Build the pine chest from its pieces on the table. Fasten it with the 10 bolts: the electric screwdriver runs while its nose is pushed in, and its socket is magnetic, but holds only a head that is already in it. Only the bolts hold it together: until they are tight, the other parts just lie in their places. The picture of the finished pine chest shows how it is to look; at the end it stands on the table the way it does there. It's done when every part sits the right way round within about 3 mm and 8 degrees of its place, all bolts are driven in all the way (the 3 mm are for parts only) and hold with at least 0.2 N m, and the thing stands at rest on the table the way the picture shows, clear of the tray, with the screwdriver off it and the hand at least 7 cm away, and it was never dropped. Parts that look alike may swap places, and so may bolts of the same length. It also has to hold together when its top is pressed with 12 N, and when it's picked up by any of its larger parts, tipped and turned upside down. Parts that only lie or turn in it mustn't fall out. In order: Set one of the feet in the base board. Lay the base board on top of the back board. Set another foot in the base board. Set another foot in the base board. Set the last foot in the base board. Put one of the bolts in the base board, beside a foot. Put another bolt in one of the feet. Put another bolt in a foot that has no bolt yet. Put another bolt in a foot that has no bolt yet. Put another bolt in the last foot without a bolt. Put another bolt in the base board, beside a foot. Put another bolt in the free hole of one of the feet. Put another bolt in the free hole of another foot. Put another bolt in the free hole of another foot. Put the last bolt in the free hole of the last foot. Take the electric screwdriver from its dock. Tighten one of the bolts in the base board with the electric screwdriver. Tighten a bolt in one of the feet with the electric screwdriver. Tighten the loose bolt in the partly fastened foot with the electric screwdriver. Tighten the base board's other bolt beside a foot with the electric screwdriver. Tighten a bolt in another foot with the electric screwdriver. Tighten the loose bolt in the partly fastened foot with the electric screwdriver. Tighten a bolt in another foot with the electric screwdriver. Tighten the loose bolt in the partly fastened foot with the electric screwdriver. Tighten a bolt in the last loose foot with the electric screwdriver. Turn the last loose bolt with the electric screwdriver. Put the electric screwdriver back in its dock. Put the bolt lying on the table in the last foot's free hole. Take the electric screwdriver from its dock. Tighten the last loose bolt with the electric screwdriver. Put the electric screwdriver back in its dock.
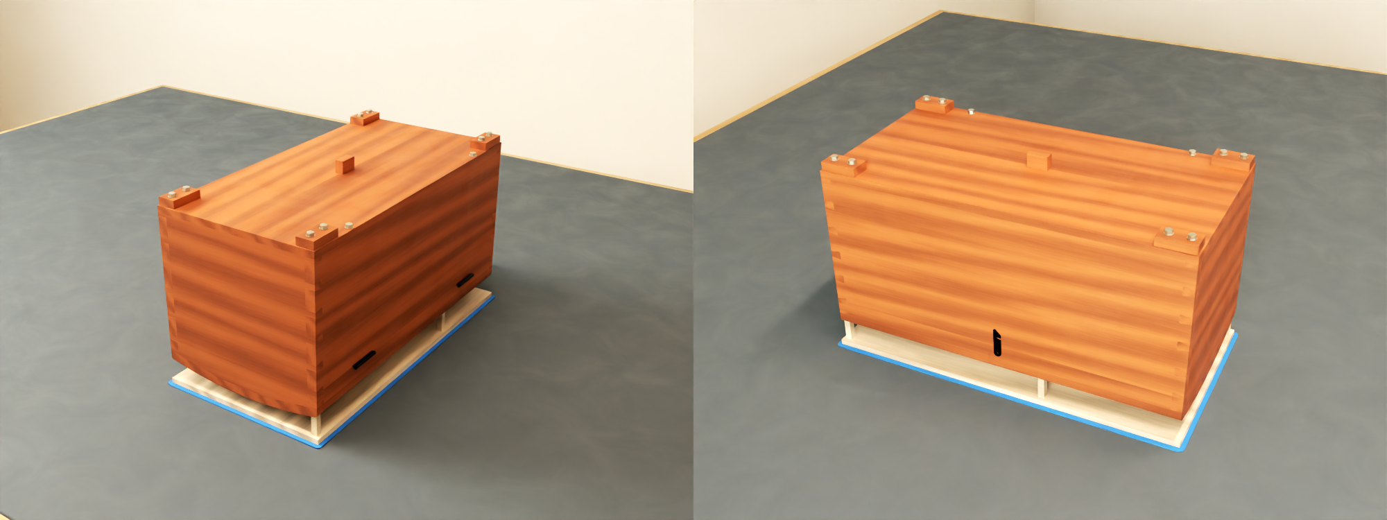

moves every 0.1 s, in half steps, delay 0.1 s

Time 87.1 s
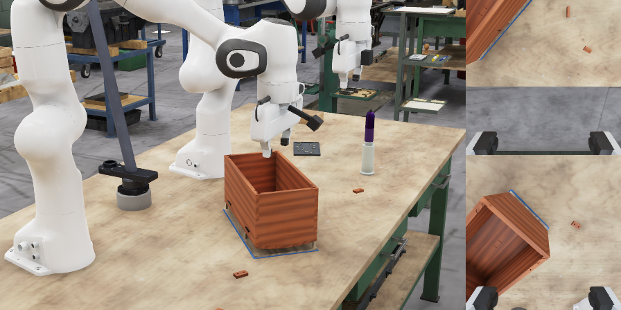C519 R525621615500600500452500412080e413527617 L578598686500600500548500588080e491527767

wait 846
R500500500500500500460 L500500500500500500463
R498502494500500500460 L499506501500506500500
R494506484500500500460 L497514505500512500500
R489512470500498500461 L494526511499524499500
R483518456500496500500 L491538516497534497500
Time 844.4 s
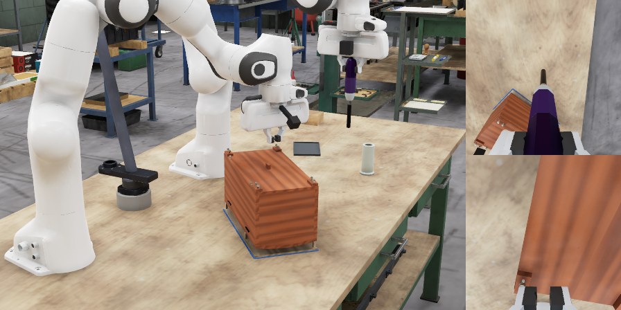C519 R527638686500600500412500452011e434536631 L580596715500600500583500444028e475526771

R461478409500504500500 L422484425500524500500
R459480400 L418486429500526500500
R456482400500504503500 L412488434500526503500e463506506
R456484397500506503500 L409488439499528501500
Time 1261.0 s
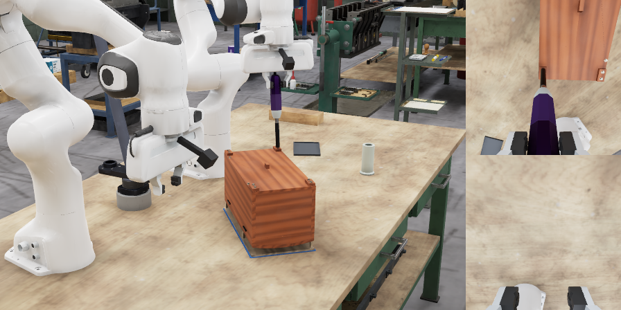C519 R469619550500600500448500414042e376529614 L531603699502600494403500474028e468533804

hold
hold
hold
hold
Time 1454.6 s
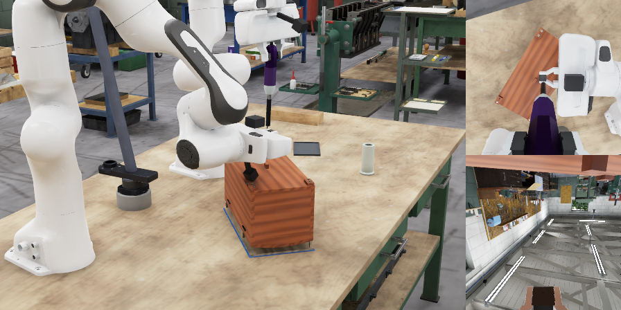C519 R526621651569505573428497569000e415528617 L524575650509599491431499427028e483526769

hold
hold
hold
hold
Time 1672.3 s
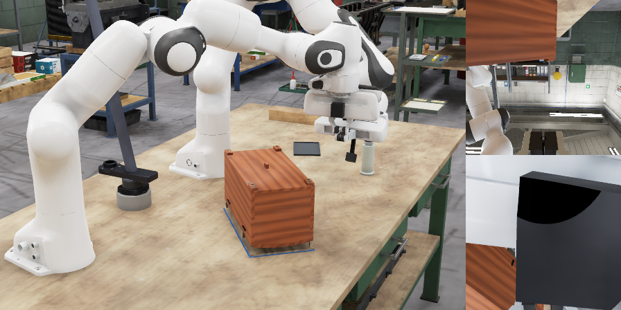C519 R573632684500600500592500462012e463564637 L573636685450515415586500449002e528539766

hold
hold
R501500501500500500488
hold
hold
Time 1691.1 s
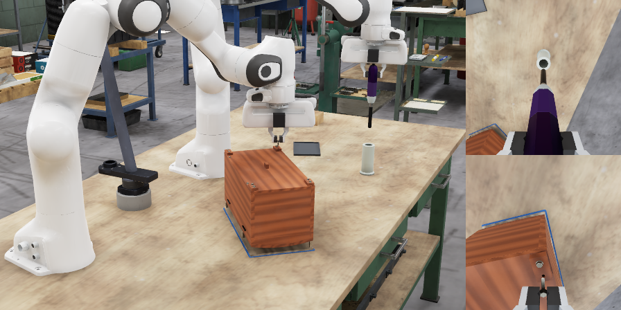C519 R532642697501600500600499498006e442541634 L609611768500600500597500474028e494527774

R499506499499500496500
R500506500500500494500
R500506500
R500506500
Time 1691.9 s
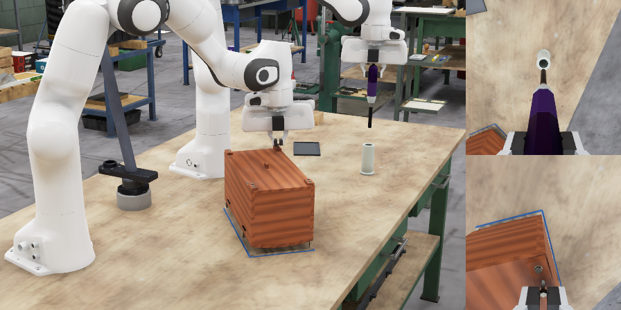C519 R532644696505600500600495498006e442541634 L609611768500600500597500474028e494527774

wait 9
R500502500
R500504500
R500506500
R500506500
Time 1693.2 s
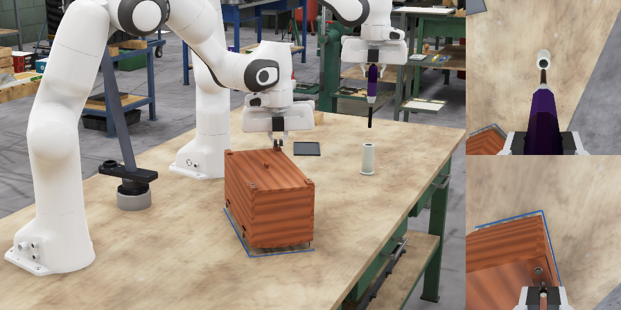C519 R532645696505600500600495498006e442541634 L609611768500600500597500474028e494527774

hold
R500504500
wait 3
R501502499
R500502500
hold
hold
R497502500
hold
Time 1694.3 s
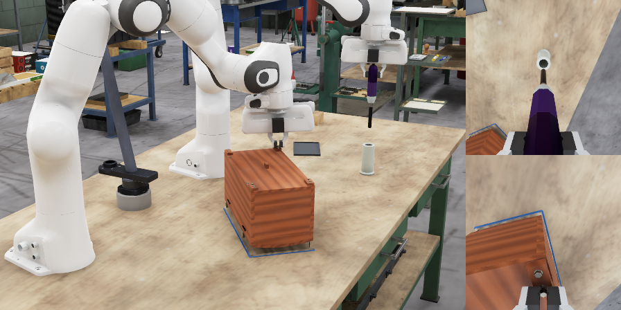C519 R532645696505600500600495498006e442542634 L609611768500600500597500474028e494527774

R500502500
hold
hold
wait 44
R500502500500500500514 L499498499
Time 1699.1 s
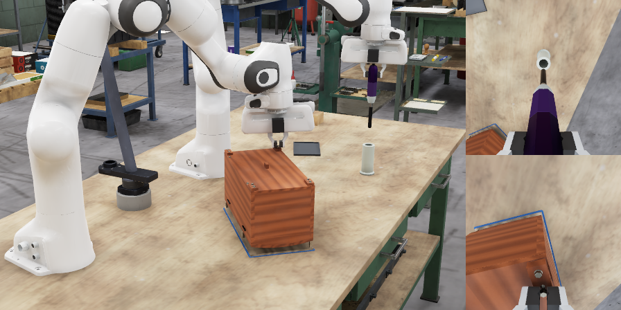C519 R532645696505600500600495498006e443542634 L609611768500600500597500474028e494527774

R500502500500500500505 L493496493
L485496486500502500500e485498489
L473494476500506500500
L461492468500508500500
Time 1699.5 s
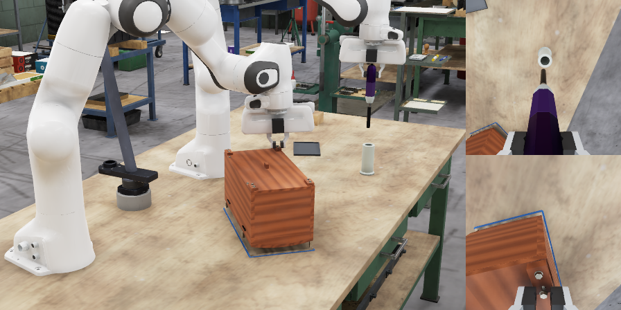C519 R532646696505600500600495498011e443542635 L606611765500600500596500472028e491526772

L447488456500512500500
L438488445500516500500
R500498500 L427488436501522501500
R499494499 L421486429501528501500
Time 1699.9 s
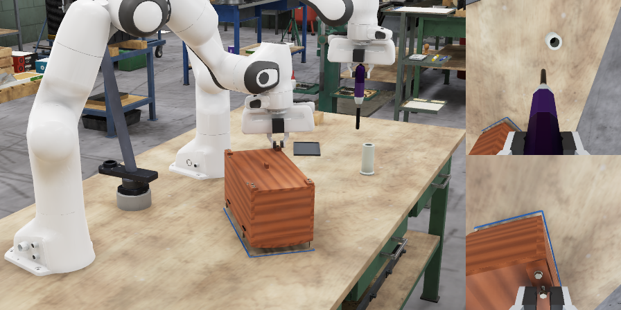C519 R532645696505600500600495498011e443542635 L594609754500600500592500461028e479526770

R499488496 L419484427500534500500
R498482491 L419484430500540500500
R493478483 L418484431499544501500
R486476467500502503500 L418482429500550503500e438516515
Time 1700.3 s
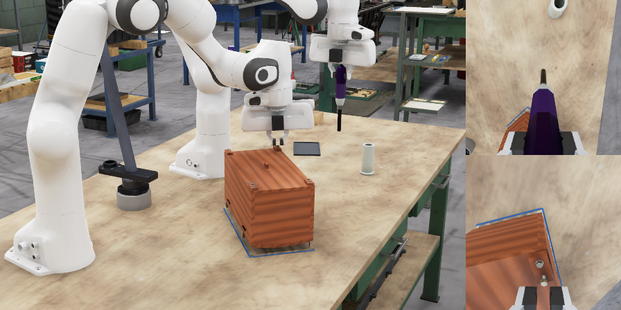C519 R531642694505600500600495498011e440540633 L576606739500600500578500437028e463529772

R479474449 L419482427501556501500
R473472433 L419482427500560500500
R466472420500504500500 L418484429499564501500
R463476407499506501500 L419484427499570501500
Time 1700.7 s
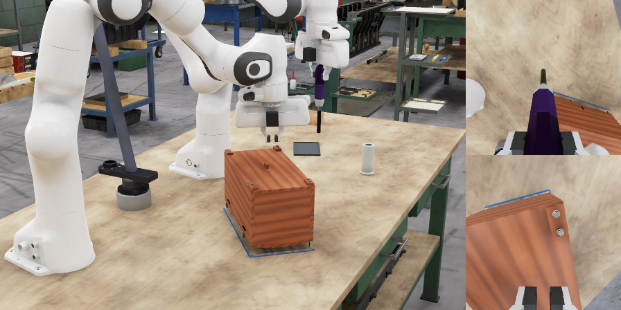C519 R525636681504600500600496496011e430533628 L559602724501600500543500410028e453532778

R459480400500506503500 L421486429500574503500e481510536
R456484397500508503500 L422484430499578501500
R455484393500510503500 L425486433500578500500
R457486394500510503500 L431488438500574500500
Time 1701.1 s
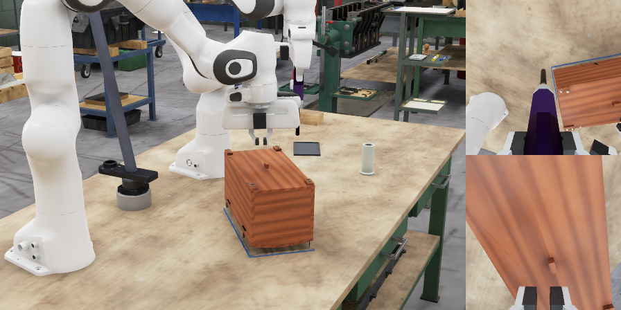C519 R516633660503600500600497491011e415528624 L542600709501600500488500401028e450534787

R457486394500512500500 L441490446500566503500
R458488396499514501500 L453492456500554503500e512498513
R458486396500516503500 L464496468500540500500
R456486397500518503500 L476500479500528500500
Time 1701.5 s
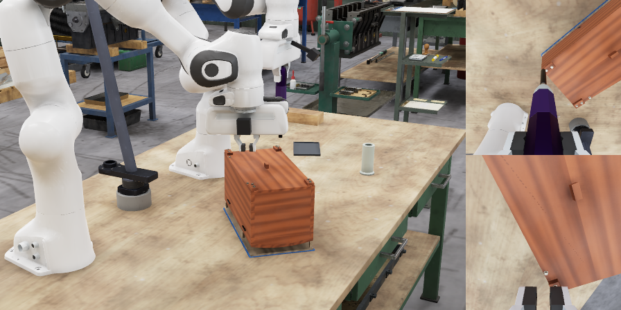C519 R507630638503600500598497481011e400526621 L531599700500600501449501414028e453534790

R457484394499520501500e440500484 L487500488499516501500
R457486394499522501500 L495500494499508501500
R457488394500524503500 L499500499500502500500
R455488395500526503500
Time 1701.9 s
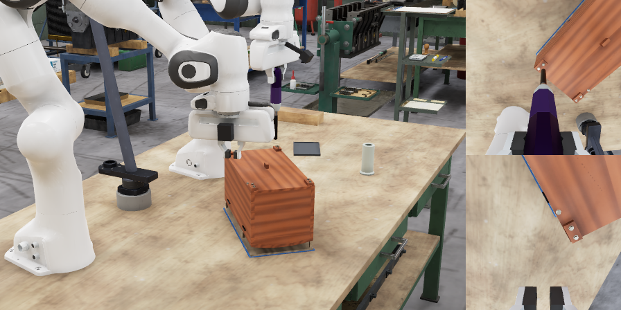C519 R497627616503600500594498466011e388526618 L530599698500600500442500418028e454533791

R457486394499528501500 L500498500
R458486393499532501500
R455488393499534501500
R455488393499538501500
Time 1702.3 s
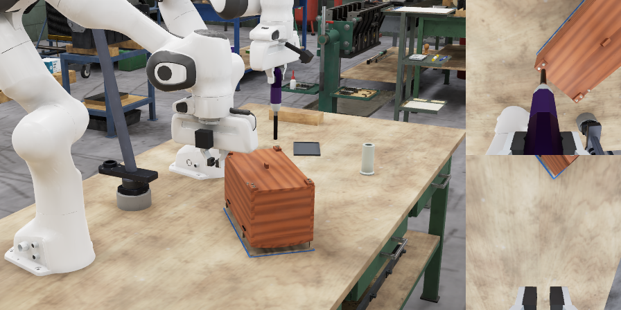C519 R488624594502600500584498446011e379528619 L530599698500600500443500418028e454533791

R457488394499542501500
R457488394500546503500
R458488396499552501500
R458488398499556501500
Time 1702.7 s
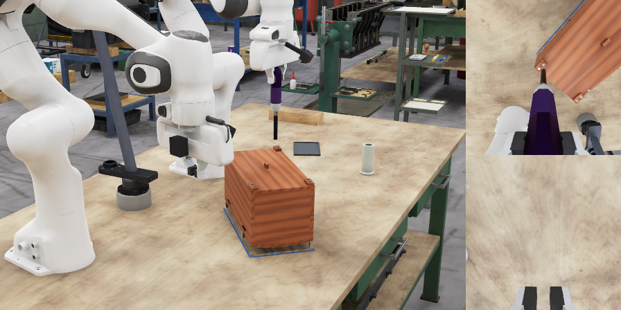C519 R479622572501600500562499422011e378529621 L530599698500600500443500418028e454533791

R462488406499556501500
R467486414499554501500
R473490430499546501500
R480494448499536501500
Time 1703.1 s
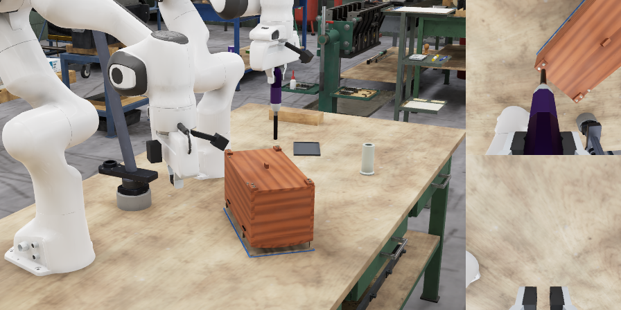C519 R471620554501600500528499404011e380528622 L530599698500600500443500418028e454533791

R488496465499526501500
R491498478499516501500
R496500490
hold
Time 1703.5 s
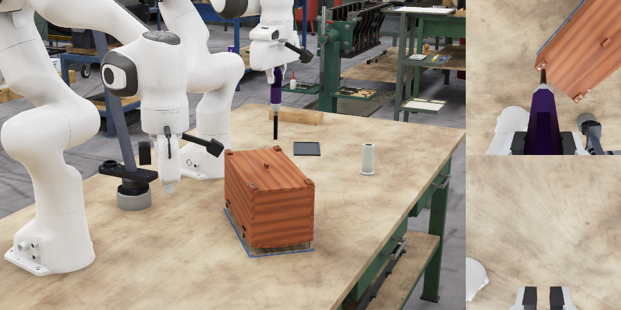C519 R469619549500600499515499401011e382527622 L530599698500600500443500418028e454533791

R500498500500500500500
hold
hold
hold
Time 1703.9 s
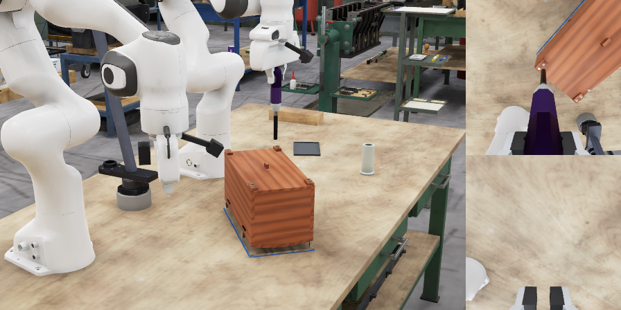C519 R469619549500600499515499401011e382527622 L530599698500600500443500418028e454533791

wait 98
L501500499
hold
L503504497
L504506496
L506508495
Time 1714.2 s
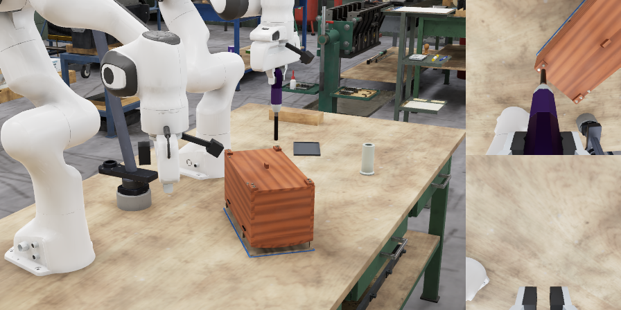C519 R469619549500600499515499401011e382527622 L530600698500600500443500418028e455533790

L506506495
L507508496
L506508498
L501506499
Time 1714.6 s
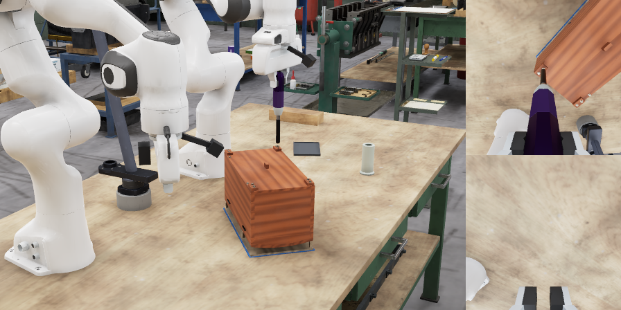C519 R469619549500600499515499401011e382527622 L531602697500600500443500418028e456532789

L499504499
L499504499
hold
L500502500
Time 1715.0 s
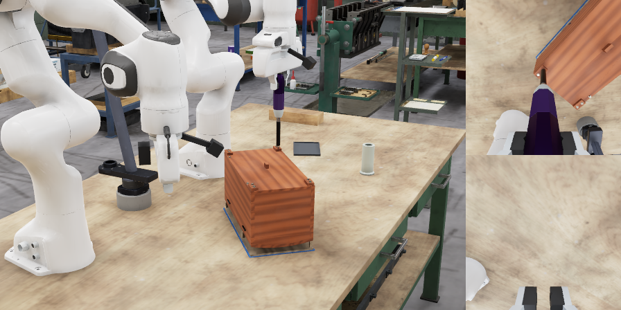C519 R469619549500600499515499401011e382527622 L531603697500600500443500418028e456532789

hold
hold
hold
hold
hold
hold
hold
L500502500
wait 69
L501502499
L501502501
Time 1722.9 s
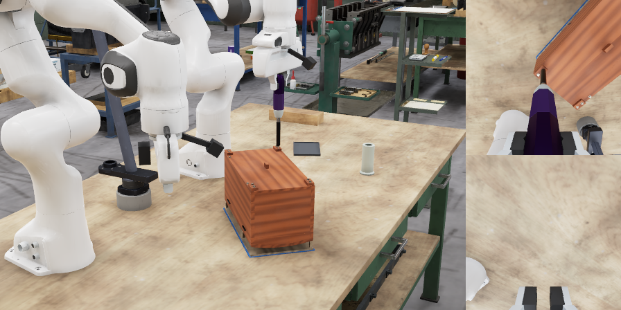C519 R469619549500600499515499401011e382527622 L531603697500600500443500418028e456532789

hold
L500502503
L497502500
hold
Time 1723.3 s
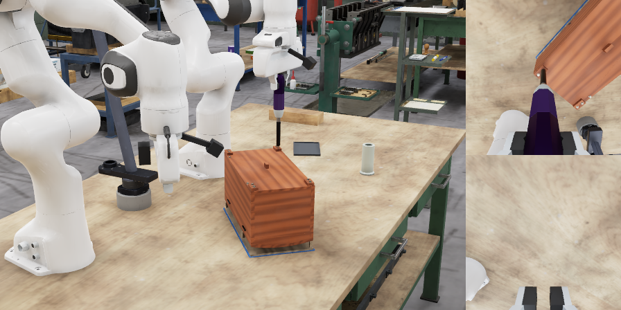C519 R469619549500600499515499401011e382527622 L531603697500600500443500418028e456532789

L497502497
L500502497
L504502499
L503502500
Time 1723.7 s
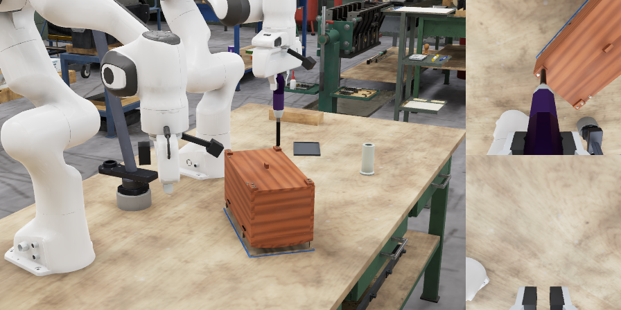C519 R469619549500600499515499401011e382527622 L531603697500600501443501418028e456532788

L500502503
L499504501
L499506501
L500508500
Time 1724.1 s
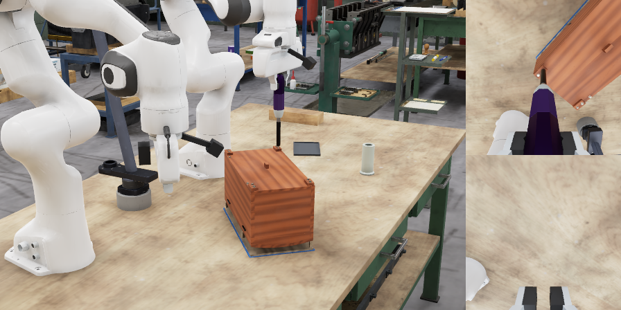C519 R469619549500600499515499401011e382527622 L531603697500600500443500418028e456532789

L499510501
L500510500
L500510500
hold
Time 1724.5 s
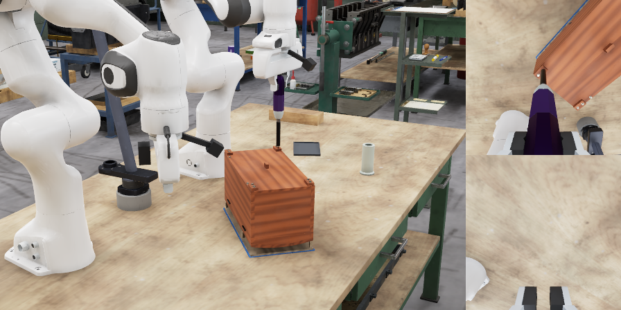C519 R469619549500600499515499401011e382527622 L531604697500600500443500418028e457532789

L500508500
hold
hold
L500506500
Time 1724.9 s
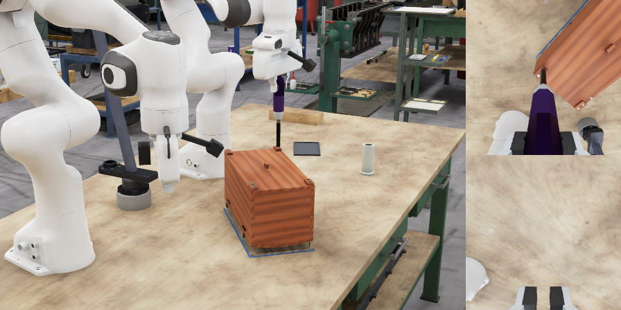C519 R469619549500600499515499401011e382527622 L531605697500600501443500418028e457532789

hold
hold
hold
L500506500
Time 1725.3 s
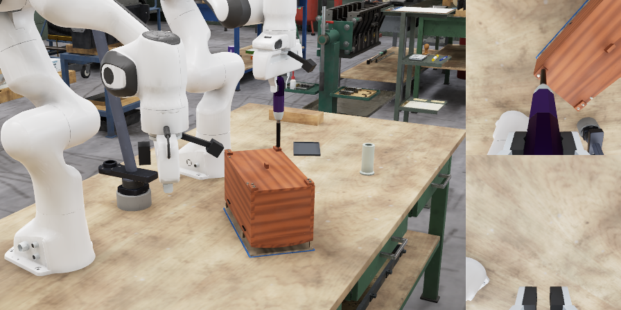C519 R469619549500600499515499401011e382527622 L531605697500600500443500418028e457532789

hold
hold
hold
L500506500
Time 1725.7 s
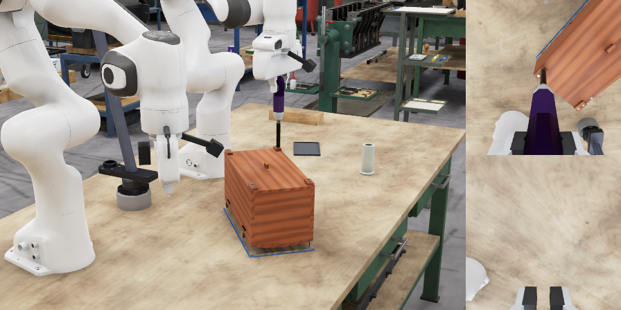C519 R469619549500600499515499401011e382527622 L531605697500600500443500418028e457532789

hold
hold
L500506500
hold
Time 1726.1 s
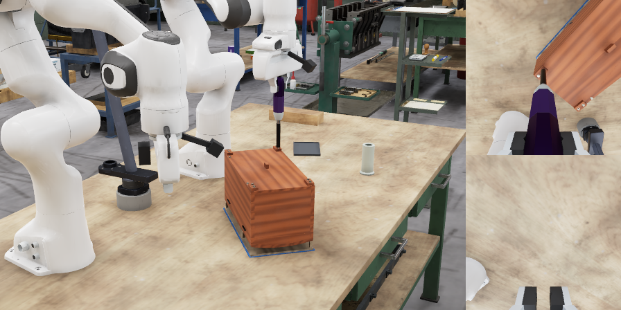C519 R469619549500600499515499401011e382527622 L531605697500600500443500418028e457532789

hold
L500506500
hold
hold
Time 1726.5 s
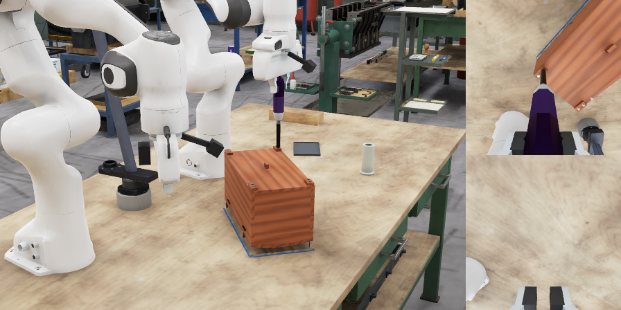C519 R469619549500600499515499401011e382527622 L531605697500600500443500418028e457532789

L499506499
L499508499
hold
hold
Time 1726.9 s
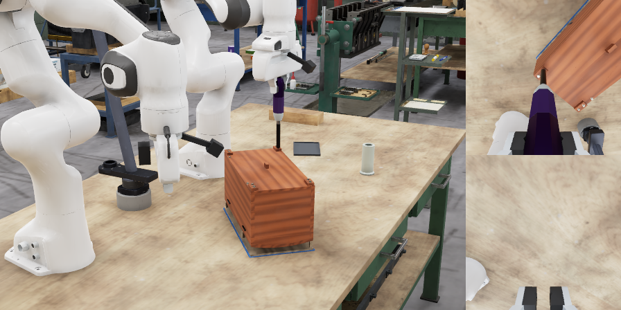C519 R469619549500600499515499401011e382527622 L531606697500600501443501418028e457532789

L500506500
hold
hold
L500506500
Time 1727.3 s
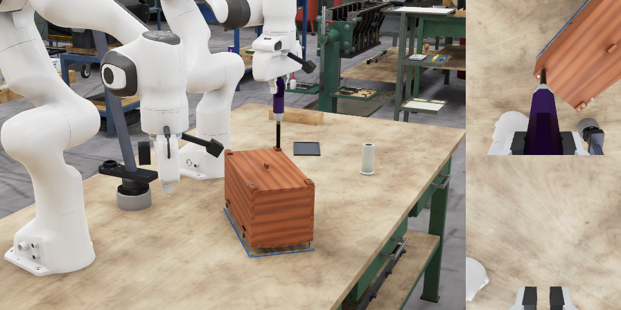C519 R469619549500600499515499401011e382527622 L531606697500600501443501418028e457532789

hold
hold
L500506500
hold
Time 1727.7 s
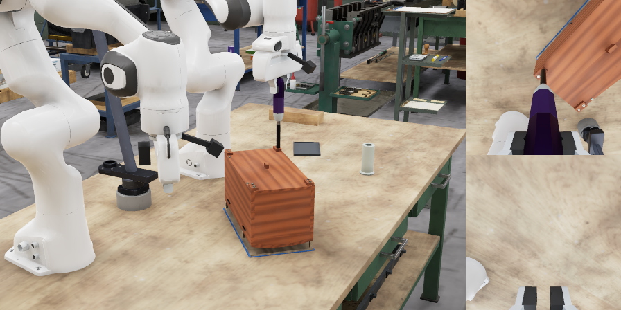C519 R469619549500600499515499401011e382527622 L531606697500600500444500417028e457532788

hold
hold
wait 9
L500498500
hold
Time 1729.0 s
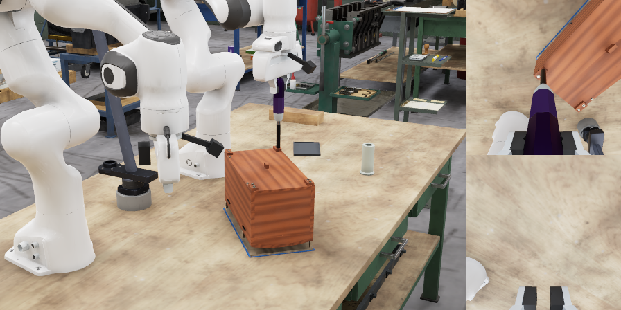C519 R469619549500600499515499401011e382527622 L531606697500600500443500418028e457532789

L499506501
L500510500
hold
hold
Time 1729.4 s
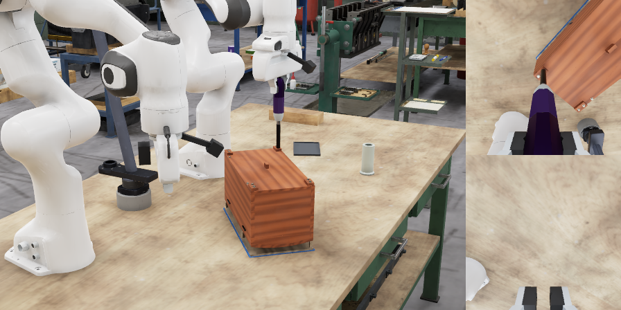C519 R469619549500600499515499401011e382527622 L531606697500600500443500418028e457532789

L500502500
L500498500
L500492500
L497488500
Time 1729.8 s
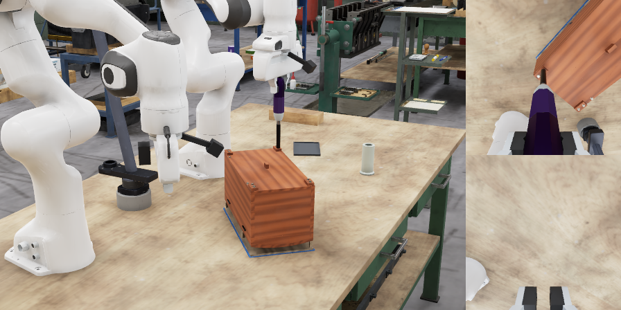C519 R469619549500600499515499401011e382527622 L531605697500600500443500418028e457532789

L494480502
L490476506e486506505
L487480509
L485486510501500501500
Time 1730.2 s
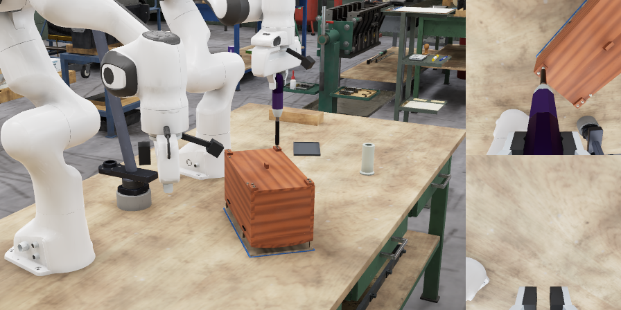C519 R469619549500600499515499401011e382527622 L530602698500600500443500418028e454533790

L488490508
L494494505
L497498503
hold
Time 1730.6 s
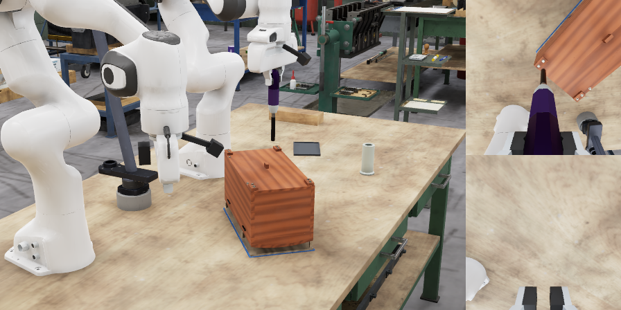C519 R469619549500600499515499401011e382527622 L528600700499600501443500418028e453534792

hold
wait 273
L497496500
L494492500
L487488498500504500500
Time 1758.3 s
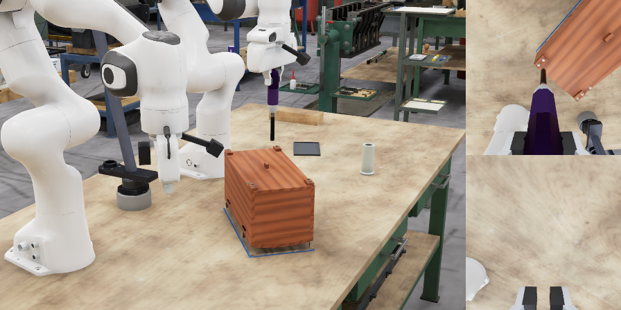C519 R469619549500600499515499401011e382527622 L527600700499600501443500418028e453534792

L478484496500508500500
L462482494500512500500
L447482491500516500500
L431484489500522500500
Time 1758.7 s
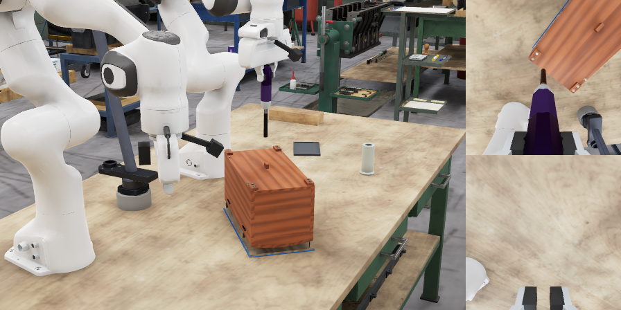C519 R469619549500600499515499401011e382527622 L520597698500600501436500423028e451536796

L423488488500528503500e488516532
L423496488500532503500
L428506489500536500500
L440512492500534500500
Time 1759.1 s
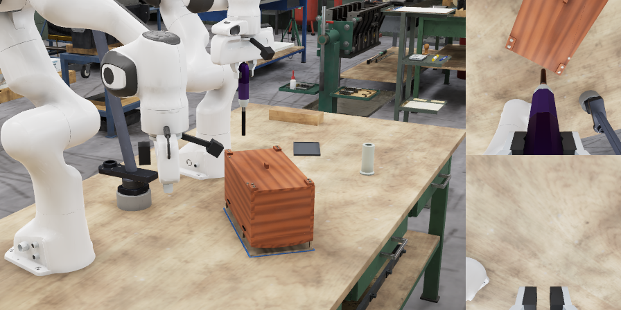C519 R469619549500600499515499401011e382527622 L504596696500600501420500440028e450539803

L454516493500530500500
L469516495501522501500
L482512498501518501500
L492508500499510501500
